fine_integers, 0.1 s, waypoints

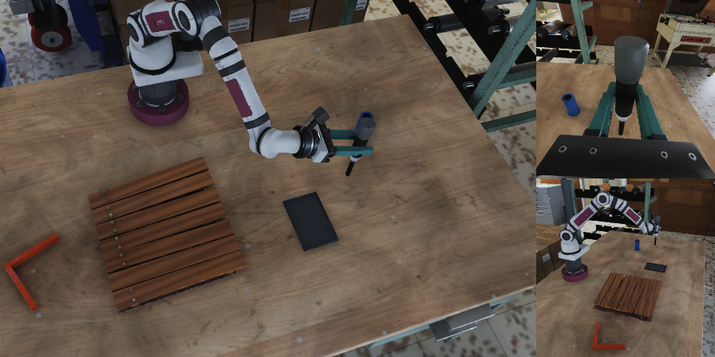R 446 385 261, 7 95 -29, 100 -7 0, 29. Camera 1003 -117 1210, -47 24 -85, 32 94 8
44593,38459,26122,-14857,-13799,-11009,2902

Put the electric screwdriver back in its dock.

35882,46944,26213,-13106,-14912,-9670,0
